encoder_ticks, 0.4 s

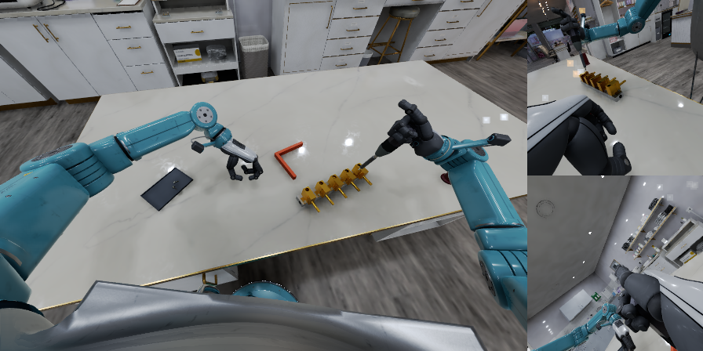R joints 40 39 -14 67 145 -88 1, 487 -253 258, -54 83 17, 84 51 18, 0, tips 54 100 78, 22 32 65, 5 29 63. L joints 71 33 -72 81 107 -72 -36, 461 93 64, -41 -5 -91, -16 99 2, 7, tips 18 -31 106, 18 -63 108, 6 -43 74. Torso joints 250. Base. Camera 163 7 533, 57 6 -82, 10 -100 0
2506,2491,1888,2812,3694,1044,2059,0,54,100,78,22,32,65,5,29,63,2851,2426,1230,2966,3260,1232,1639,7,18,-31,106,18,-63,108,6,-43,74,250,0,0,2048

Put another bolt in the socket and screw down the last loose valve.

2511,2463,1893,2724,3682,1016,2043,0,55,100,78,22,36,60,5,35,57,2851,2429,1230,2970,3260,1233,1640,7,18,-31,107,18,-63,108,6,-43,74,250,0,0,2048
